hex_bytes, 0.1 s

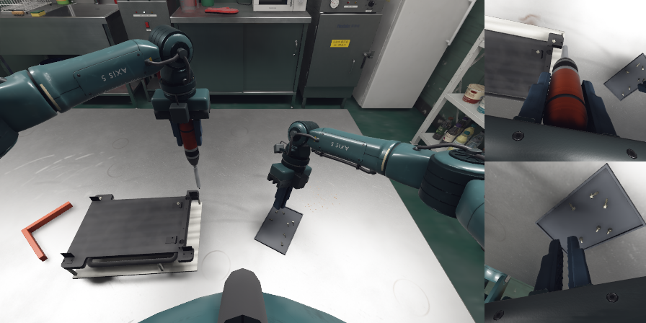R 105 536 386, -22 92 -33, 81 36 47, 8. L -125 348 435, 0 100 0, 100 0 3, 34. Base. Head 0 44. Camera 1385, 0 69 72, 100 0 0

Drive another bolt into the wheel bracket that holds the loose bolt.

79484C8496FF8B39C5EB6800800800800800800C7C800800800800800
